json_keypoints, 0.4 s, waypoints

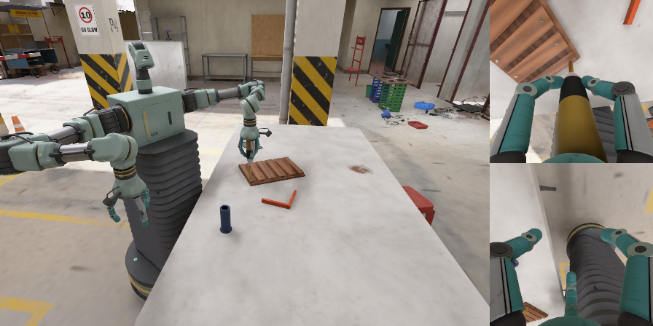R 411 -340 169, -1 0 -100, -100 7 1, 96, tips 0 -56 147, 48 28 147, -49 28 147. L 421 256 160, 4 -2 -100, 80 -61 4, 30, tips 0 25 146, 19 -10 146, -19 -12 146. Base. Camera 1095 -630 702, -55 69 -47, 78 62 0
{"right": {"points": [411.4, -339.8, 289.0, 468.3, -343.8, 168.5, 352.8, -335.4, 169.4], "thumb": [0.0, -55.9, 146.6], "index": [48.4, 27.6, 146.8], "middle": [-48.7, 27.7, 146.8]}, "left": {"points": [416.2, 258.6, 280.2, 440.4, 241.0, 161.3, 400.7, 271.2, 159.3], "thumb": [0.0, 25.1, 146.0], "index": [18.6, -10.0, 146.1], "middle": [-19.4, -11.6, 146.0]}, "base": [0.0, 0.0, 0.000]}

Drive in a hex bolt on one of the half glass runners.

{"right": {"points": [413.3, -339.3, 289.0, 468.7, -343.0, 167.9, 353.1, -334.7, 170.2], "thumb": [0.0, -56.1, 146.6], "index": [48.7, 27.7, 146.8], "middle": [-49.0, 27.9, 146.8]}, "left": {"points": [415.5, 258.7, 273.8, 434.1, 245.1, 154.7, 406.1, 266.5, 153.1], "thumb": [-1.0, -6.9, 127.0], "index": [-18.4, 12.3, 114.0], "middle": [18.6, 11.4, 113.0]}, "base": [0.0, -0.3, -0.001]}
